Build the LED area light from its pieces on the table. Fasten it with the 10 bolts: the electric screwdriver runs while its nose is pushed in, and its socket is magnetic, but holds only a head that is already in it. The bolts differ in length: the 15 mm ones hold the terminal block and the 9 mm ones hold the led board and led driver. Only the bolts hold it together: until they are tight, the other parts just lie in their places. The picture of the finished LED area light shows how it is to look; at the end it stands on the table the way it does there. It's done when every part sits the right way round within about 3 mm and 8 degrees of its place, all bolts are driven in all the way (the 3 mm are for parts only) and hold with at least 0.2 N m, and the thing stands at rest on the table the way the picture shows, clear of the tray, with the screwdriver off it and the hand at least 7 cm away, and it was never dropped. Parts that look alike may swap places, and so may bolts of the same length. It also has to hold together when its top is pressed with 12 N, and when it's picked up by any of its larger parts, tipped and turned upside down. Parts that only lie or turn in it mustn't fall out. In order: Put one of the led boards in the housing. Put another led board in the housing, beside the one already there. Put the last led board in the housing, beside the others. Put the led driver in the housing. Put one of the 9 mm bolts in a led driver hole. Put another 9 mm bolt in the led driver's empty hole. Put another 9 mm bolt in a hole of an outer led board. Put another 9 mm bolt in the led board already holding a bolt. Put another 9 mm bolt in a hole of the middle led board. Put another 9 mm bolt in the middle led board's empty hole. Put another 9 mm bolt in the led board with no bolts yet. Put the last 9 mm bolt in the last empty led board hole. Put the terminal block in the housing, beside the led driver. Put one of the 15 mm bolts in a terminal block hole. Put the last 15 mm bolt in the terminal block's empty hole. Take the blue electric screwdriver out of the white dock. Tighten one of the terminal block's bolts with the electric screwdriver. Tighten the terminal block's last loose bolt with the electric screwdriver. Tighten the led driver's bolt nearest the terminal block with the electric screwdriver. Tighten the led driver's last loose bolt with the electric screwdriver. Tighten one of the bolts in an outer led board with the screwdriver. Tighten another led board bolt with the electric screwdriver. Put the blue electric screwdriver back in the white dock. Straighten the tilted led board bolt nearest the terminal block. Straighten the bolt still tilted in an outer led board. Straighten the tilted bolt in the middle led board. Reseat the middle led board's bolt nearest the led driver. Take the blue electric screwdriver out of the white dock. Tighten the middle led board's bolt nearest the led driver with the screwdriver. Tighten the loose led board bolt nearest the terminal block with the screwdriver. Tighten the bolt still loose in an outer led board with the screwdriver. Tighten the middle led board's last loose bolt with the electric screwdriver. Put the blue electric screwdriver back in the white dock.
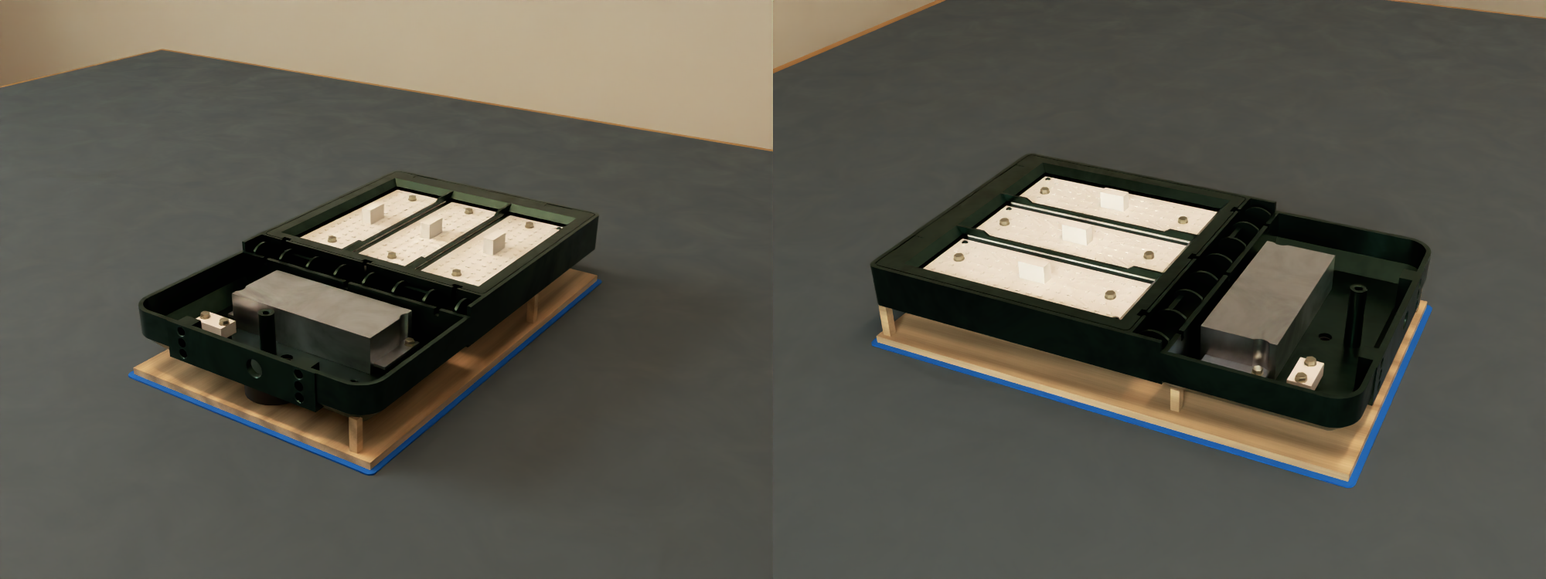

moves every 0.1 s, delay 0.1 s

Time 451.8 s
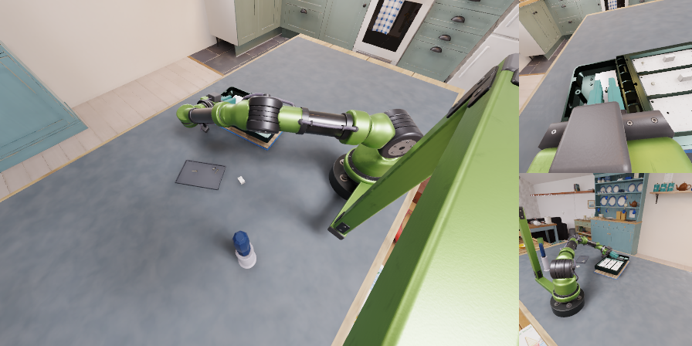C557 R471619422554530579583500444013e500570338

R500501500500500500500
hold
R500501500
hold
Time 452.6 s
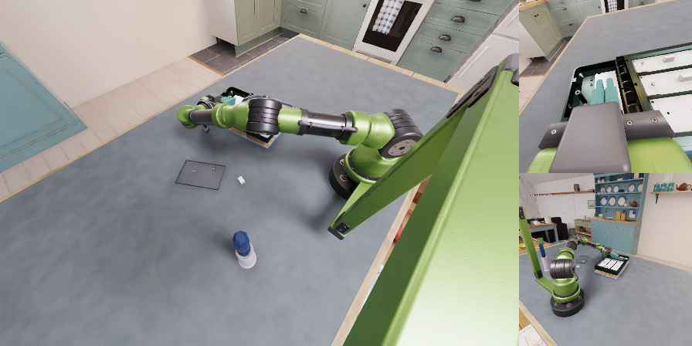C557 R471619423554529579583500444006e500571338

hold
hold
hold
hold
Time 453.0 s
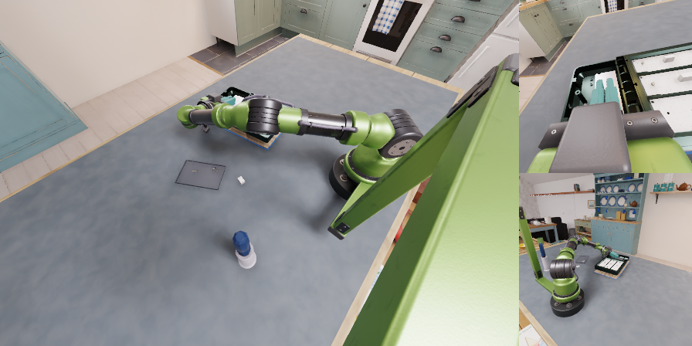C557 R471619423554529579583500444006e500571338

hold
hold
hold
hold
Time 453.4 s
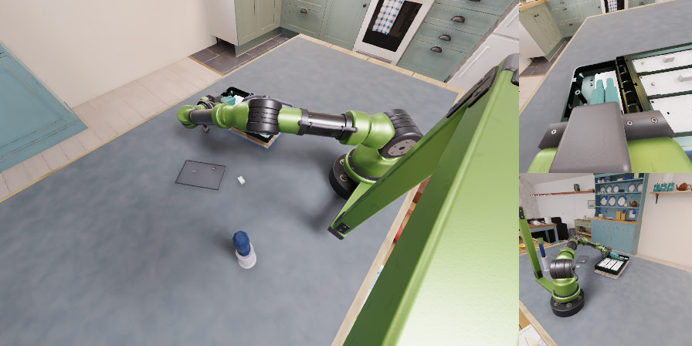C557 R471619423554529579583500444006e500571338

R500499500497500502500
R500494500492500505500
R500489501486500509500
R501487502480500513500
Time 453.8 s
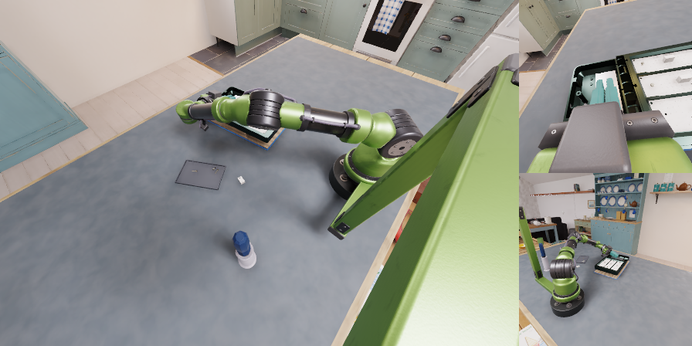C557 R471617422552538577583500444006e500567338

R502489500479502518500
R504492495483507522500
R506495491488512523500
R508498488493517523500
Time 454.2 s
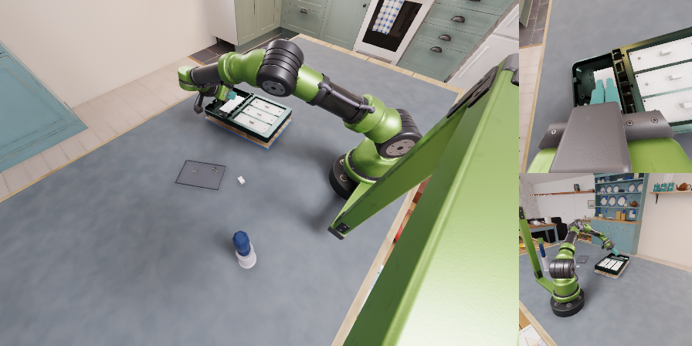C557 R473613421541569560578508438006e507548344

R508500486496520523500e516473503
R508501485497522522500
R508501485496523520500
R508501485495524519500
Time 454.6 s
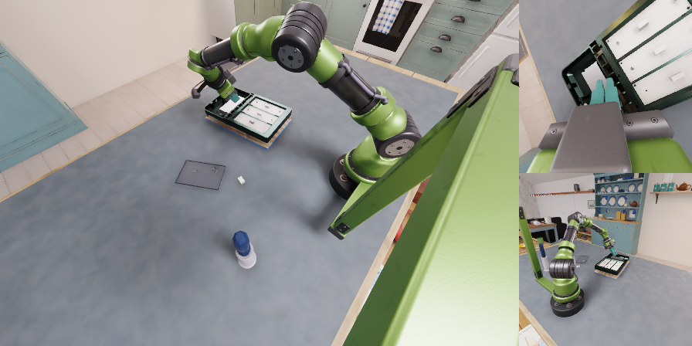C557 R476613415530584544550526417006e514536345

R507500484494524518500
R507500484494525517500
R507500484494525516500
R506500485493526516500
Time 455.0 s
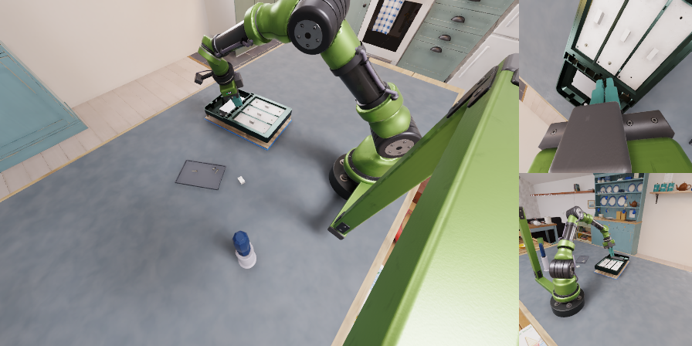C557 R479613408520594528509527404006e520528345

R505499484492526515500
R505499484490526513500
R506500484490525511500
R506502485490524510500
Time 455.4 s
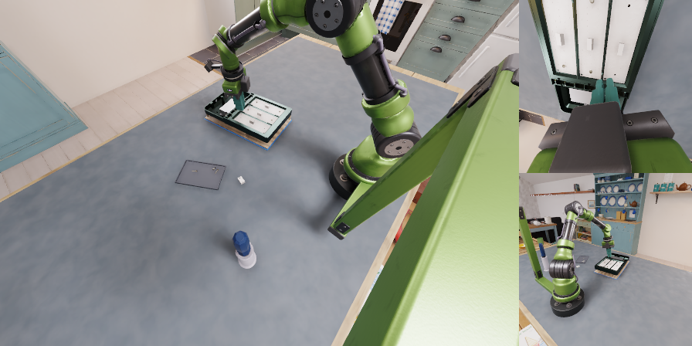C557 R481613402506599511467512406006e526523345

R505507488491520507500
R503512493494513504500
R501513497497506502500
R500507499
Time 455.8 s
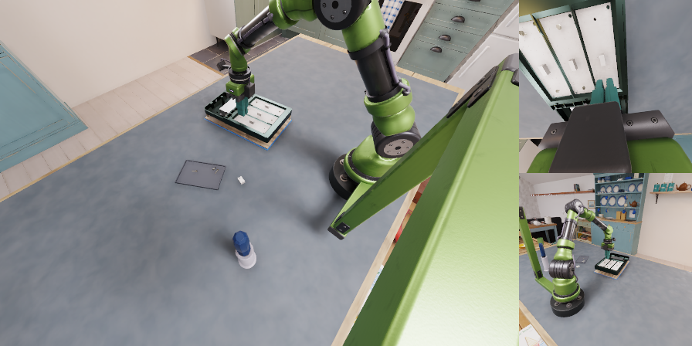C557 R483617397498600500444499417006e529520347

hold
hold
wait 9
R500503500
R500505500
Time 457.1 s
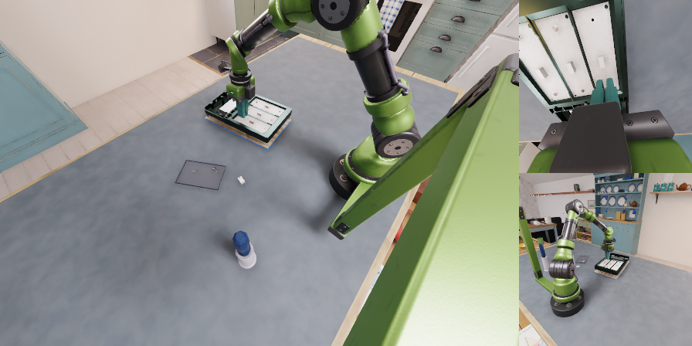C557 R483618397498600499444498417006e528521347

R500506500
R499505500
hold
R499502499
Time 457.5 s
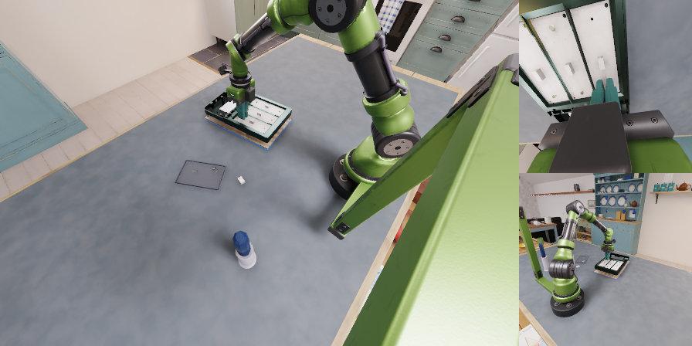C557 R483620397498600499444498417006e528522347

R500502499
R501502499
hold
R500501500
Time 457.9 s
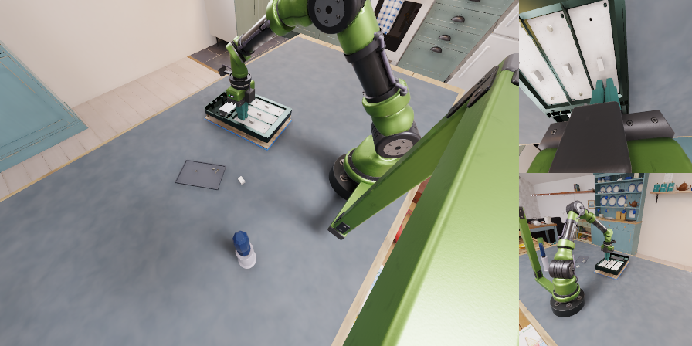C557 R483621397498600499444498417006e527522347

R500502500
R501503501
hold
hold
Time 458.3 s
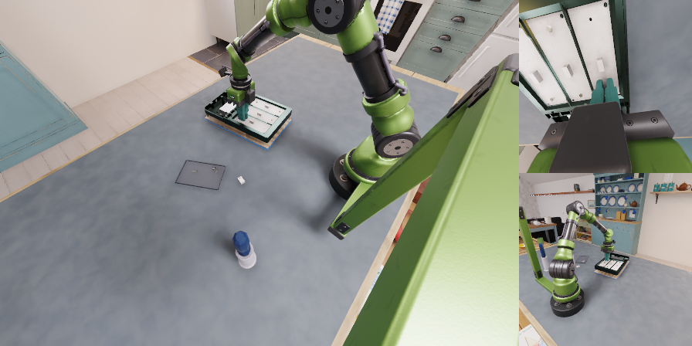C557 R483621397498600499444498417006e527522348

hold
hold
hold
hold
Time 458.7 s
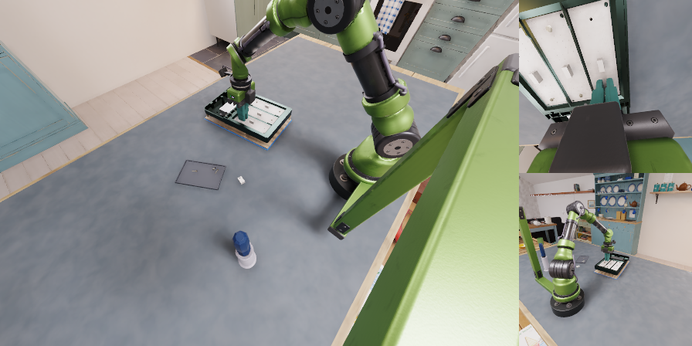C557 R483621397498600499444498417006e527522348

hold
R499500500
R500500500
R501500499
